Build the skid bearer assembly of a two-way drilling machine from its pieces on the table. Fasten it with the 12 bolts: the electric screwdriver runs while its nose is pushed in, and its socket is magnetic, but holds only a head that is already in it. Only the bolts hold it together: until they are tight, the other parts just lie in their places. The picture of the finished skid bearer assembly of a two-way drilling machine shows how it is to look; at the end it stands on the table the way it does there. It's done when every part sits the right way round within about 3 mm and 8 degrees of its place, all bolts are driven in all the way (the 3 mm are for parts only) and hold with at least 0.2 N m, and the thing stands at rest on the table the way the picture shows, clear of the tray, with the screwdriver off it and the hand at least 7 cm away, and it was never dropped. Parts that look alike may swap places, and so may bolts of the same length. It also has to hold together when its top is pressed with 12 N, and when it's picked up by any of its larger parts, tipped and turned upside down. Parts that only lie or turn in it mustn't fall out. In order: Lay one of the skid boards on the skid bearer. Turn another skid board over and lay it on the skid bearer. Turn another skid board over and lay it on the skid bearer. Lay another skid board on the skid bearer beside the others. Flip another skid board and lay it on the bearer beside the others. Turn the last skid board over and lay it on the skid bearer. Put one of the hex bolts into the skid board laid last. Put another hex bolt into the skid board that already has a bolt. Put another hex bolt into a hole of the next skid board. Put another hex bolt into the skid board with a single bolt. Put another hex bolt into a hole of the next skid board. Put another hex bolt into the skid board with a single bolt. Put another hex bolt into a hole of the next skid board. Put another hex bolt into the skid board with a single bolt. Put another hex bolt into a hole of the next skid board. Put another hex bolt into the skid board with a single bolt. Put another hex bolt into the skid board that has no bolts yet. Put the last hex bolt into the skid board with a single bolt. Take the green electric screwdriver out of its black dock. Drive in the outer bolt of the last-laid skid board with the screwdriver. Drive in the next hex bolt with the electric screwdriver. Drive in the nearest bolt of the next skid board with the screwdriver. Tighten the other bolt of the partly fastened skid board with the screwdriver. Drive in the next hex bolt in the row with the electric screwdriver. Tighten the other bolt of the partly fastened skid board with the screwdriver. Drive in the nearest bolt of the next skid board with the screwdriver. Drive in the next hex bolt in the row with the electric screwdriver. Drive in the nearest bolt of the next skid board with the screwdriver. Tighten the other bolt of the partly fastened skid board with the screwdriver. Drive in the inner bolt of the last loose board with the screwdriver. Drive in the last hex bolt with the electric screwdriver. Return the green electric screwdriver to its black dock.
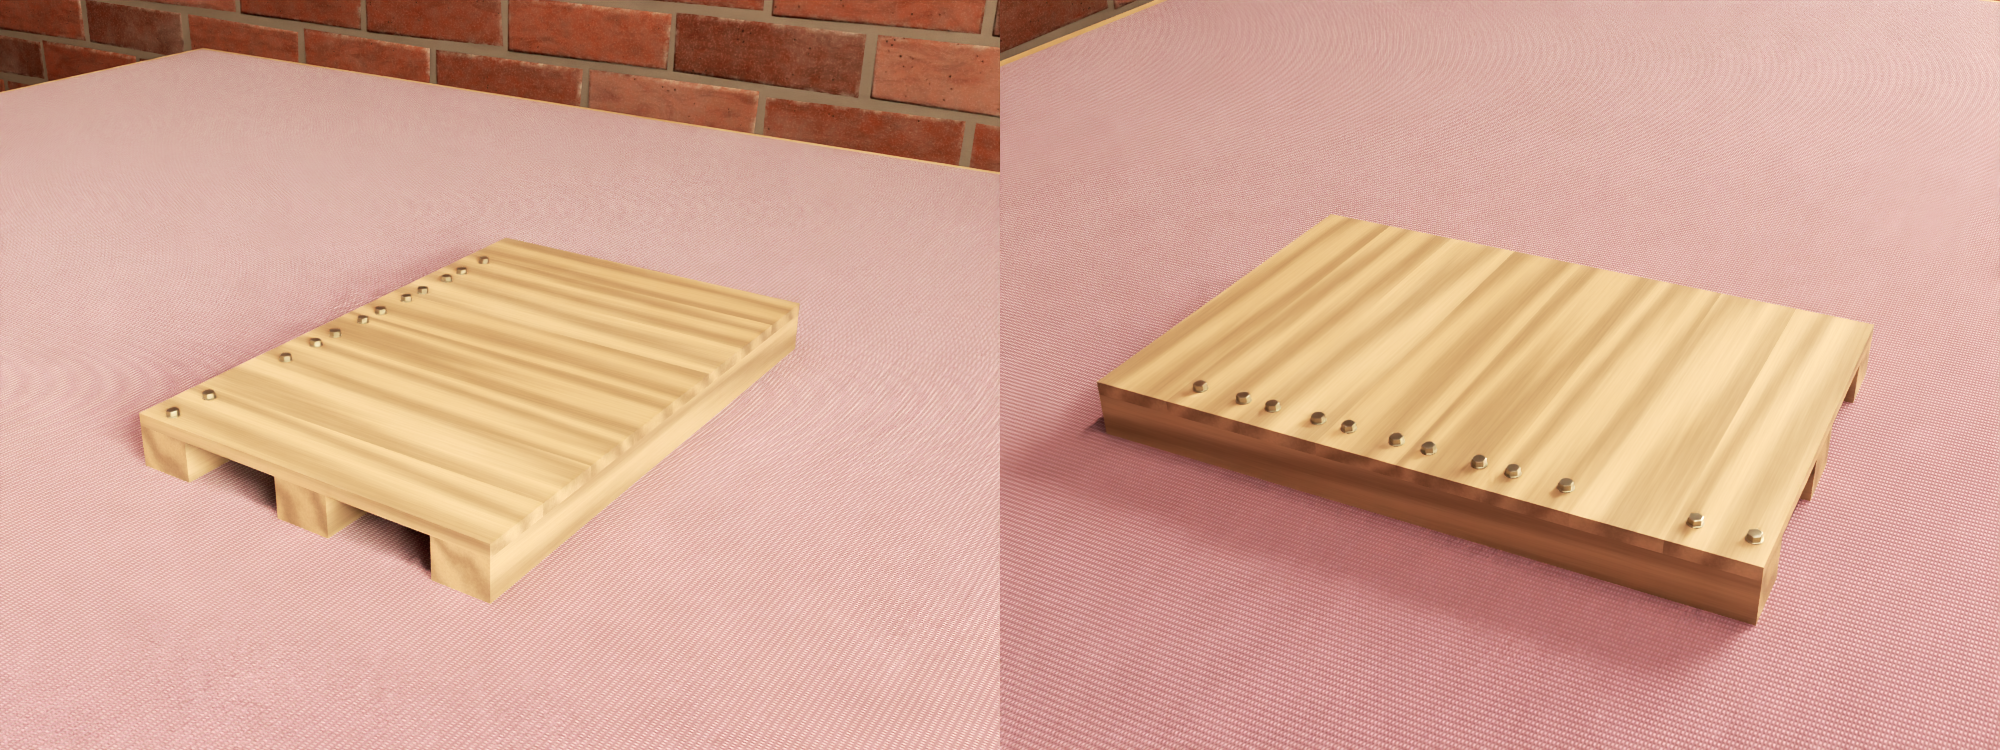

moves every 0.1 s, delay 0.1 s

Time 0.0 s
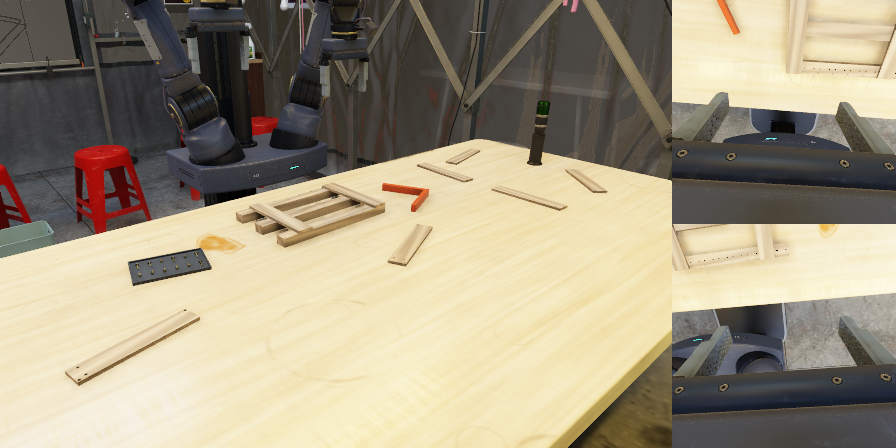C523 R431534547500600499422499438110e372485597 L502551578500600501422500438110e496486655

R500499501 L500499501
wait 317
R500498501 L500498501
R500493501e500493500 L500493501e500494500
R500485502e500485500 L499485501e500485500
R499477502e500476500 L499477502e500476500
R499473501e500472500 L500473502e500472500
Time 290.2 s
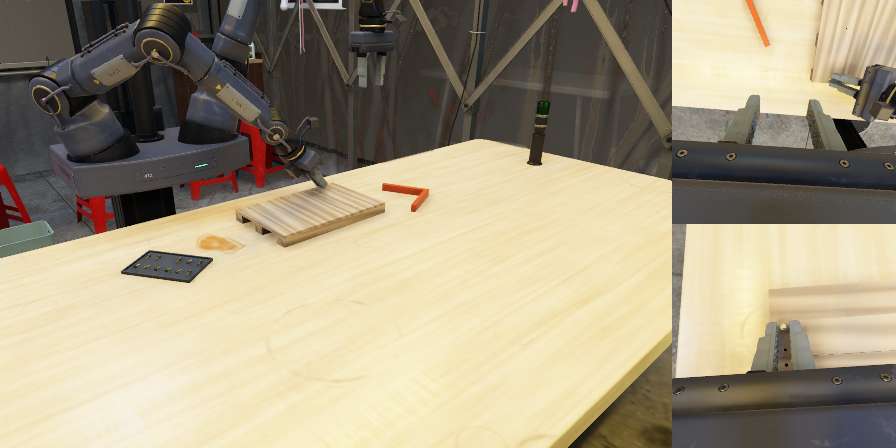C523 R487611574549577541565500424011e410513517 L519548585500600500422500437048e451466617

R499497501
R498495500
R496491498499499501500
R492488494498499503500
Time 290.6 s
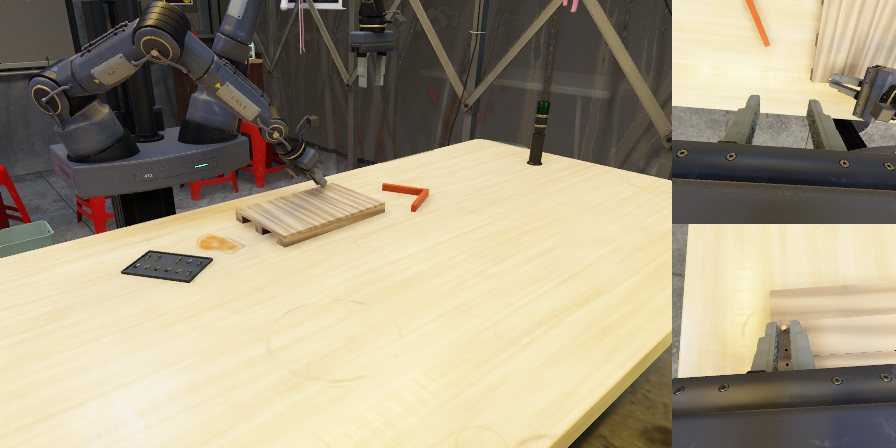C523 R486610574549577541565500424011e410512517 L519548585500600500422500437048e451466617

R485486486495497505500
R477489479492495508500
R470494470490494511500
R464497464488493513500
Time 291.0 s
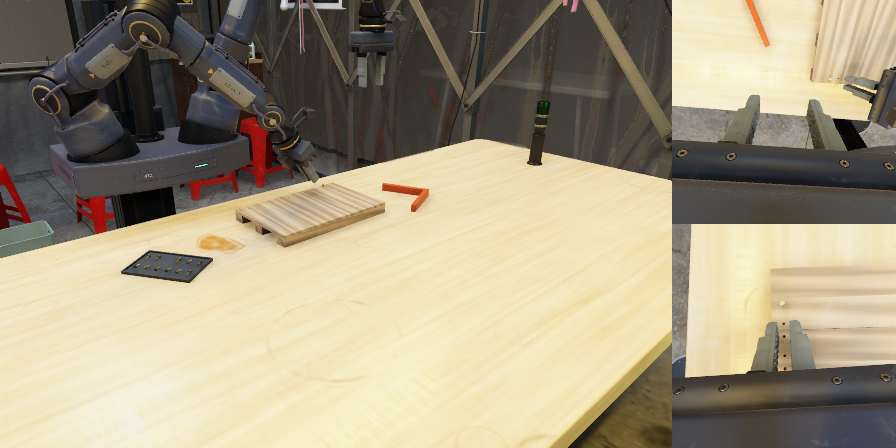C523 R480605567539584537569499428011e406506516 L519548585500600500422500437048e451466617

R460500460486492513500
R459500459485492512500
R458501457485492513500
R458501457485492513500
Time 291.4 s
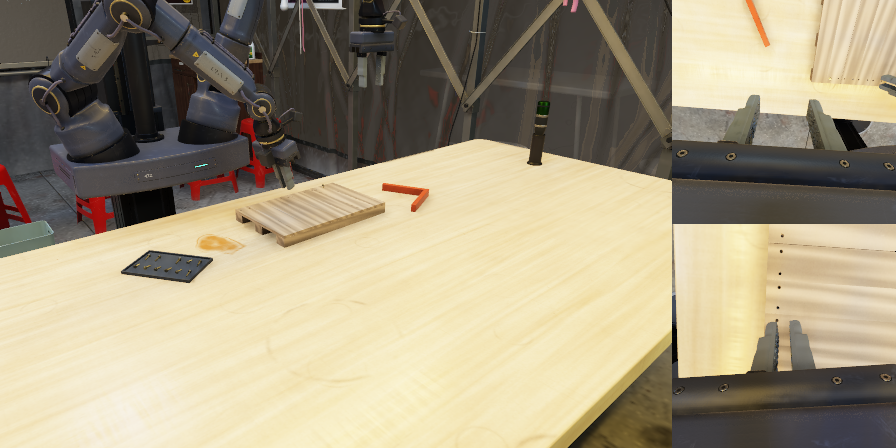C523 R463605550520596522576499435011e399497514 L519548585500600500422500437048e451466617

R459501457484492512500
R459501457484492511500
R459501457483492511500
R458501456483492511500
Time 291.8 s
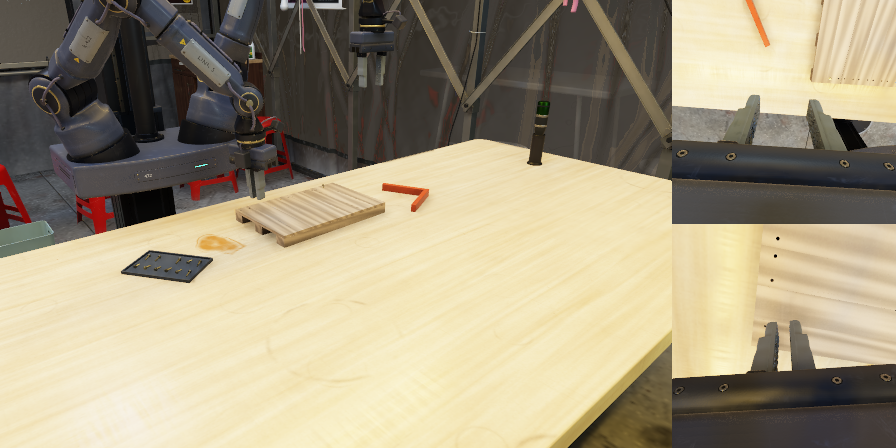C523 R447606533502600502583500444011e394491515 L519548585500600500422500437048e451466617

R458500456482492511500
R459499456482492510500
R460497456482492509500e498489516
R461497456482492508500
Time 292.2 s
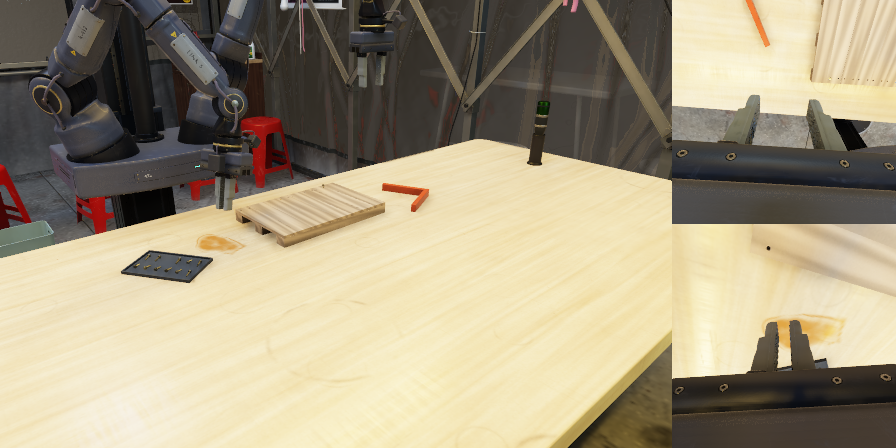C523 R430606515488597477589500454011e392486519 L519548585500600500422500437048e451466617

R460497456482492508500
R462498458482492507500
R465502461482492507500
R471508467484493506500
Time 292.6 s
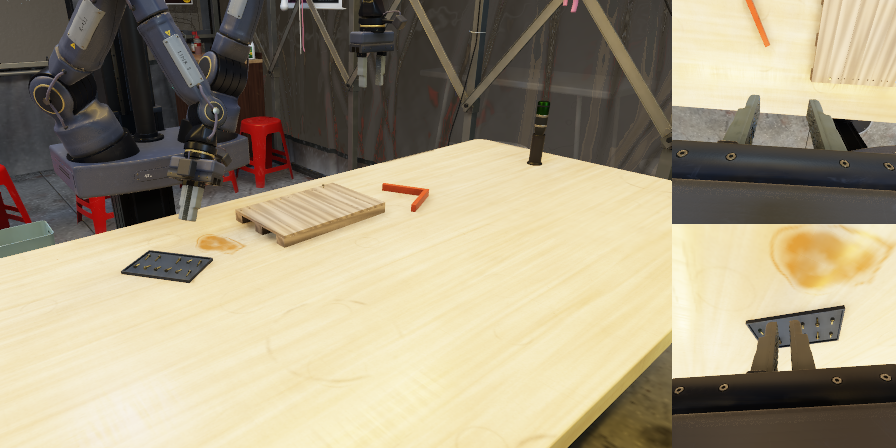C523 R414605497482586452594500465011e392483525 L519548585500600500422500437048e451466617

R478513475487494505500
R485515484490496503500
R491513491494498501500
R496508496497499500500
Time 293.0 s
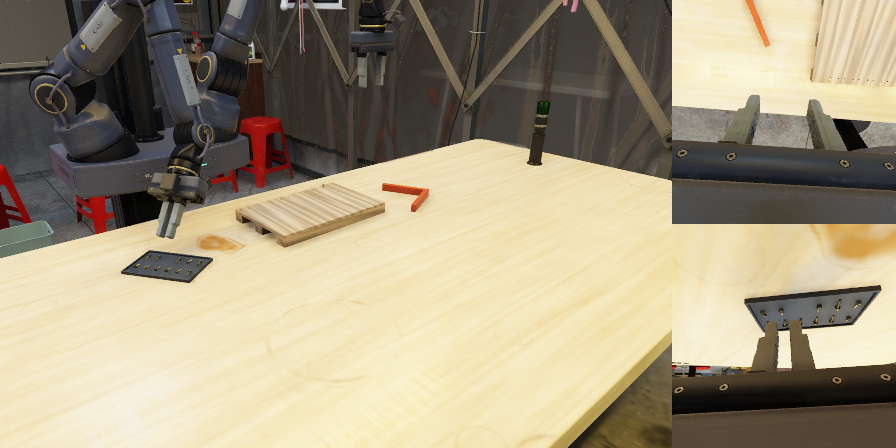C523 R406611487481575437596500472011e401489533 L519548585500600500422500437048e451466617

R498503499
hold
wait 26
R499500500
R498502497
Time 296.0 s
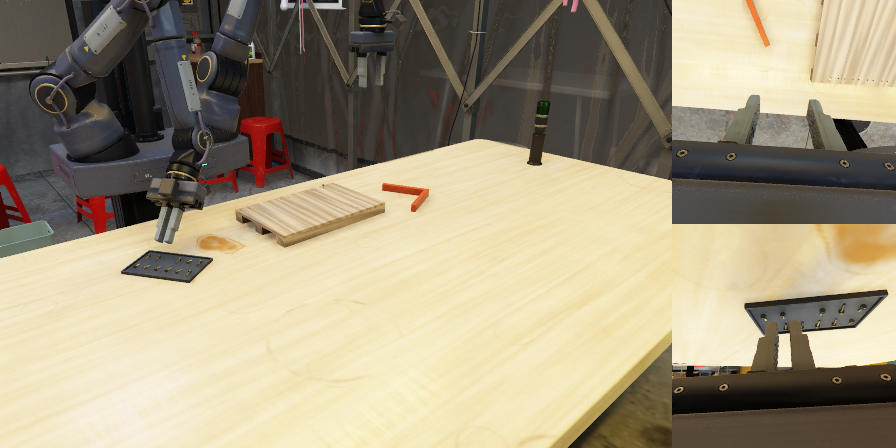C523 R406612487482574436596500472011e403492534 L519548585500600500422500437048e451466617

R497506494
R495510491
R495512489
R496510490500499500500
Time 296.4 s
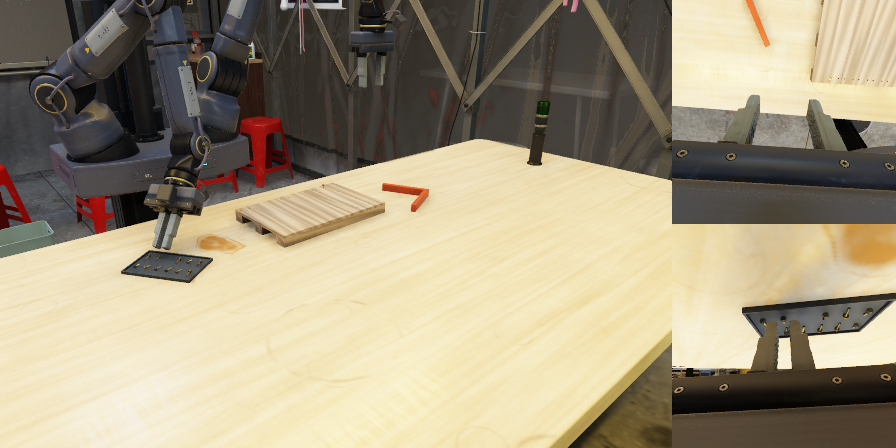C523 R405615484482574436596500472011e405494533 L519548585500600500422500437048e451466617

R498507493
R498504497
hold
hold
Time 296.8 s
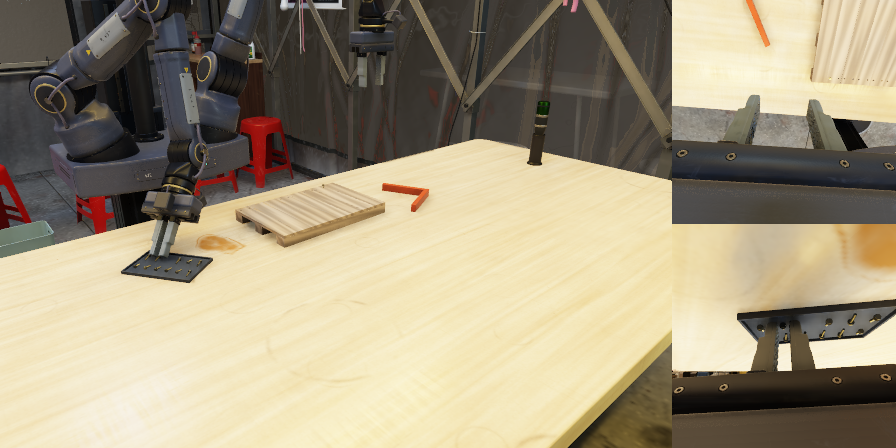C523 R404618482482574435596500473011e407497532 L519548585500600500422500437048e451466617

hold
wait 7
R498501499500501500489
hold
hold
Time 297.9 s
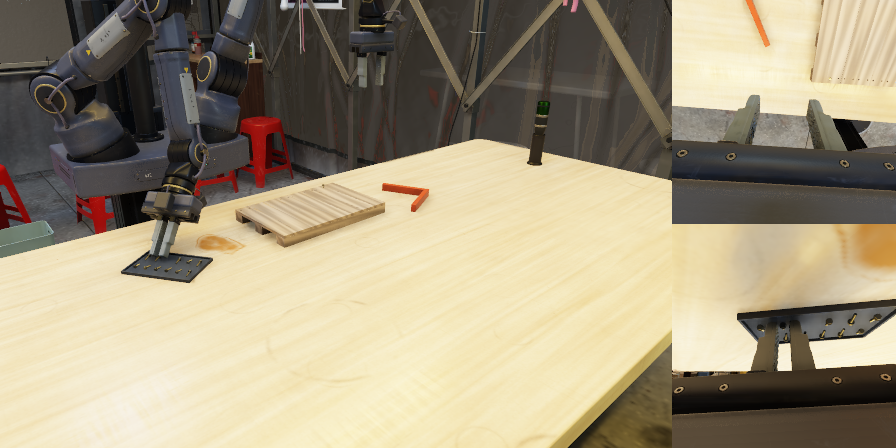C523 R404618482482574436596500473011e407497532 L519548585500600500422500437048e451466617

hold
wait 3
R499500501
R499498501
R500493502501499500500
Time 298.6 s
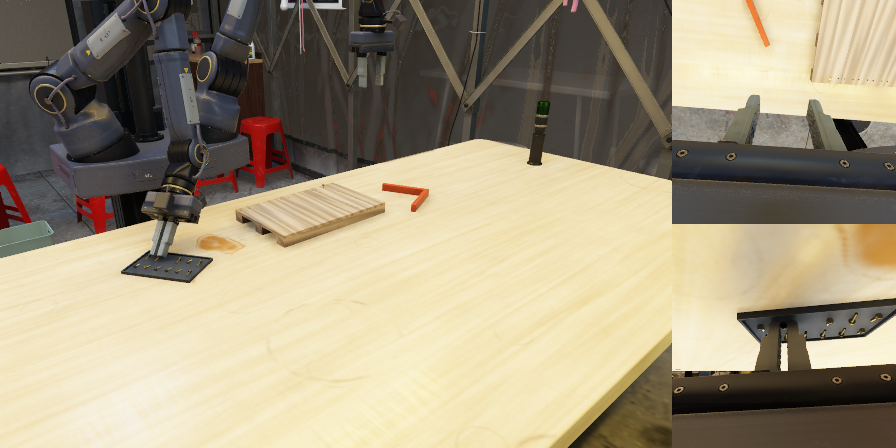C523 R404618482481574436596500473006e407497531 L519548585500600500422500437048e451466617

R502487503502500499500
R506480508505500498500
R510475513509500498500
R516475521512500497500
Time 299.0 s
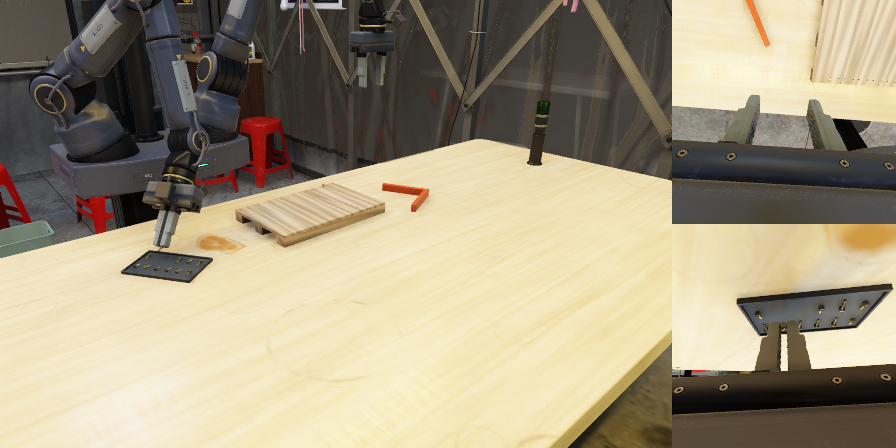C523 R406611484483578439596500473006e402491530 L519548585500600500422500437048e451466617

R522477528515501495500
R527483534517501495500
R532488537518501495500
R535494540518501495500
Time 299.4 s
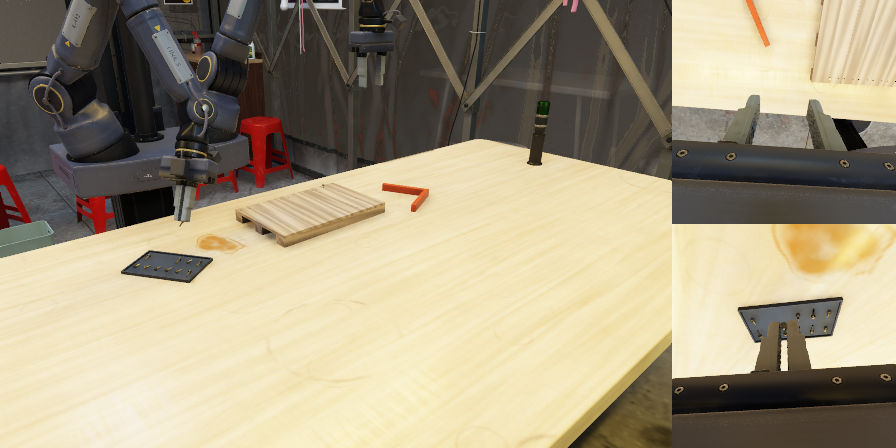C523 R416603496488590458596500472006e388481523 L519548585500600500422500437048e451466617

R536499542518500495500
R537502542518500495500
R538503542519501494500
R538502543519501494500
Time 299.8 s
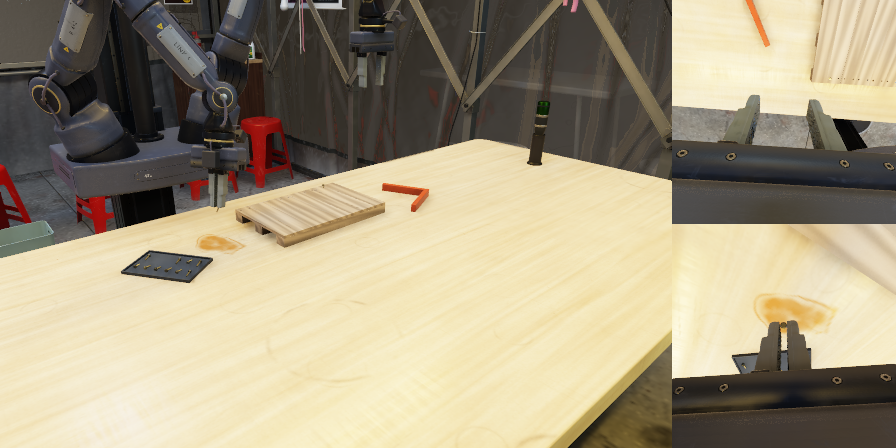C523 R432602513494598482596500472006e387483516 L519548585500600500422500437048e451466617

R537502544518501494500
R537501544518500494500
R537500543518500494500
R538499543518501494500
